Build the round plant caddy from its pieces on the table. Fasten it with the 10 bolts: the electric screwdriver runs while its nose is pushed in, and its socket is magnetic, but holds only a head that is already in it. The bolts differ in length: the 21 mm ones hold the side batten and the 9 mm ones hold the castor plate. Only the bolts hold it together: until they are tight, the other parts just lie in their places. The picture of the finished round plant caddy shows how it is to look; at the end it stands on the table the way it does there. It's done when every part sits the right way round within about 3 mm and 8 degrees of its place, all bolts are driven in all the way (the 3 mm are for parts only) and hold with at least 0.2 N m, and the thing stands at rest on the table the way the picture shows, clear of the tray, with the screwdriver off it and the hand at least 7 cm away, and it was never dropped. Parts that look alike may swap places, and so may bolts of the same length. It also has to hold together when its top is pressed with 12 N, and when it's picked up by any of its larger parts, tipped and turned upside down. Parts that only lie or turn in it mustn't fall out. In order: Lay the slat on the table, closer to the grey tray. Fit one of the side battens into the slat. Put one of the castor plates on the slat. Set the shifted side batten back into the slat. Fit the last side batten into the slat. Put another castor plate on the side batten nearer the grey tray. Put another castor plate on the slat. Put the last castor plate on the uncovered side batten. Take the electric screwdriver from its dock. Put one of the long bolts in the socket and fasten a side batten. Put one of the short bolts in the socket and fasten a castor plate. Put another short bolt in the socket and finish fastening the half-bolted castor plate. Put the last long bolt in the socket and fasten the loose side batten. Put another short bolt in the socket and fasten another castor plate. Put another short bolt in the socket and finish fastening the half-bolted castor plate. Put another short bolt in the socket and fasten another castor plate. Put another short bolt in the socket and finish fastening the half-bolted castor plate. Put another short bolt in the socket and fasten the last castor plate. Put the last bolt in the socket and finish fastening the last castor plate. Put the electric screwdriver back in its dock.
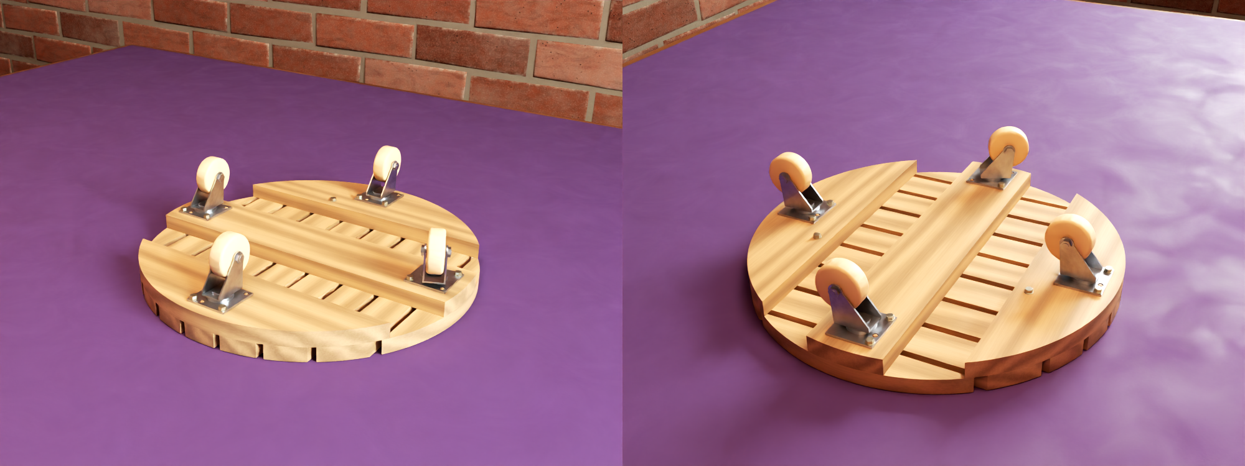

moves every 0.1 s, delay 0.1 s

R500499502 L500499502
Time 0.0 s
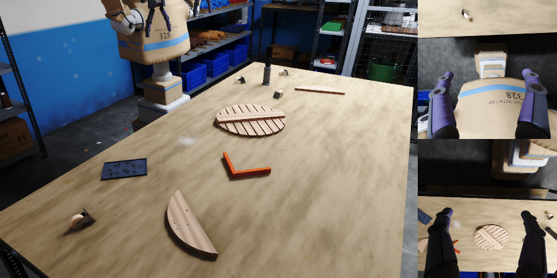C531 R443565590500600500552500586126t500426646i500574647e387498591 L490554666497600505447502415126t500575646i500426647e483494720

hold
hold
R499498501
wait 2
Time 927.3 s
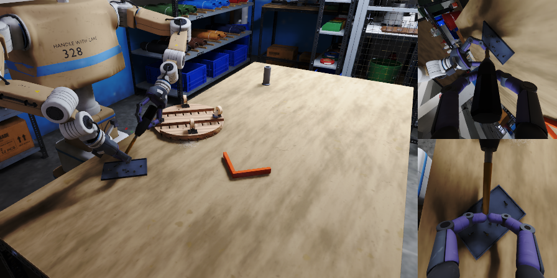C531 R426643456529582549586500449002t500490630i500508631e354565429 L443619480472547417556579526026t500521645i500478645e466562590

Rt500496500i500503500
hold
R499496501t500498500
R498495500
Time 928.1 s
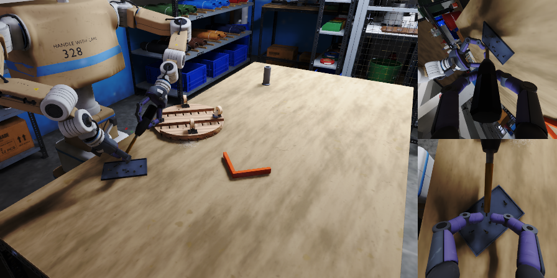C531 R426641455527583549587500452010t500485630i500512631e355563429 L443619481472547417556579526026t500521645i500478645e467561590

R496495500490481503500 L511484519501499500500
R496496500488476503500 L516480523503498499500e508480518
R495497500486472503500 L520476528505498498500
R494498501485470503500e533480522 L521474530507497498500
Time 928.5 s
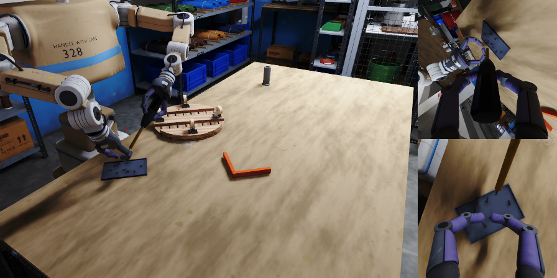C531 R424640453512590542597498478008t500487630i500512631e365557433 L448613488474549417556578529026t500521645i500478645e470556598

R494498502486467501500 L525471532510496497500
R494499502488467499500 L528471533512495496500
R493501501490467498500 L530472532513494496500e497462514
R492501501492466498500 L533473532514493496500
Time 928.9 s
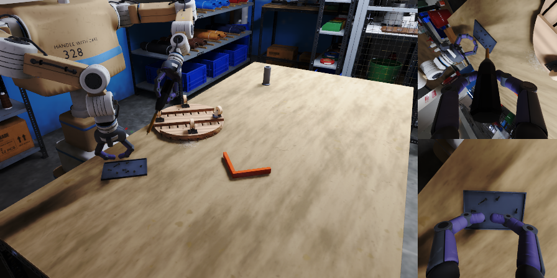C531 R421641452495597525597499526008t500487630i500512631e375550440 L459602502481561423557571542026t500521645i500478645e471542608

R492502500494466498500 L534476533515493495500
R493503500496466498500 L535478534515493495500
R493503500498465498500 L535479534516493495500
R492504500499465499500 L535482532516493495500e489471490
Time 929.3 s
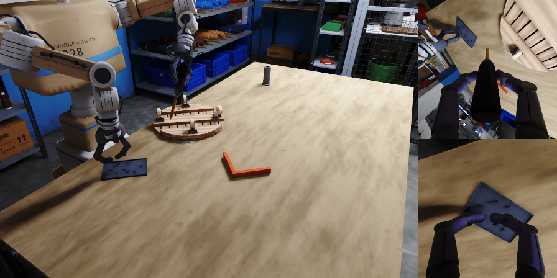C531 R419642451489599511571500571008t500487630i500512631e378546443 L474593517493577437555556562026t500521645i500478645e468527613

R492506500499465500500 L536485531517492495500
R493506500500468501500 L537489530517492494500
R494504499500472502500 L537492530517492494500
R494503499500476502500 L538495531517492494500
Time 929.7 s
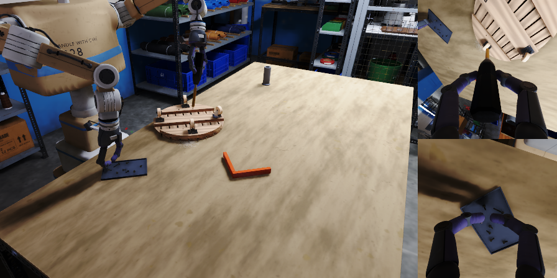C531 R417645451485599504526500596008t500487630i500512631e380545445 L490588531504590457551535578026t500521645i500478645e464517609

R496502500500483502500 L535500529515492494500
R497502500500489501500 L530506525514493495500
R497501501500494500500 L523513520511495496500
L516518513508496496500
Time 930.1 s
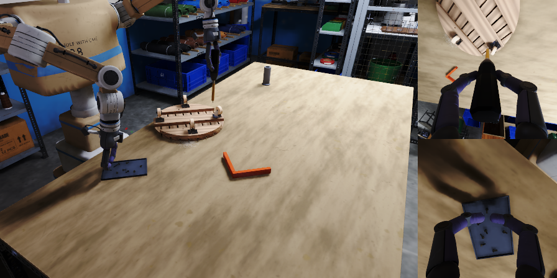C531 R416647450482598499499501600008t500487630i500512631e382545448 L506589544514597479543513589026t500521645i500478645e461514599

L509521508506497497500
L503521504
L499517502
L498513501
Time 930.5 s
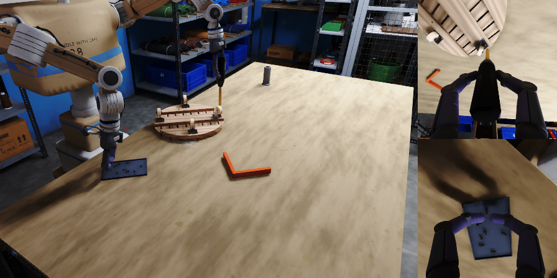C531 R416647450482598499497500600008t500487630i500512631e382544448 L511599547517598488540504591026t500520645i500478645e463520594

R498498500 L498507500e504513496
L498503500
L498501501
hold
